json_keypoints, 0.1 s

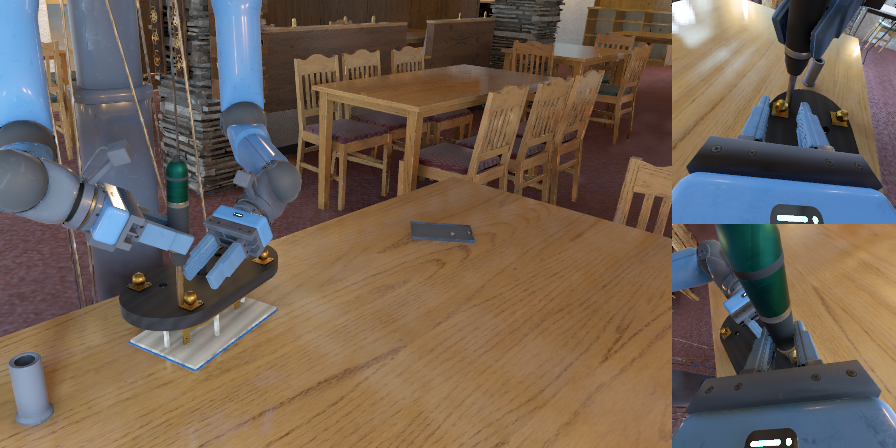R 525 -112 219, 8 86 -50, 99 -14 -8, 29. L 508 -71 142, 37 -84 -41, -91 -40 1, 40. Base. Camera 1291 -403 573, -74 55 -38, 58 81 3
{"right": {"points": [514.9, -215.6, 278.6, 500.2, -108.6, 220.9, 549.0, -115.4, 216.9]}, "left": {"points": [463.8, 28.7, 191.7, 480.3, -83.6, 142.6, 535.1, -59.4, 142.2]}, "base": [0.0, 0.0, 0.000]}

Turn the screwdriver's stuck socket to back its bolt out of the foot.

{"right": {"points": [514.4, -214.8, 277.2, 514.5, -109.5, 218.8, 534.2, -112.3, 217.2]}, "left": {"points": [463.4, 28.8, 191.7, 480.0, -83.5, 142.7, 534.8, -59.3, 142.3]}}
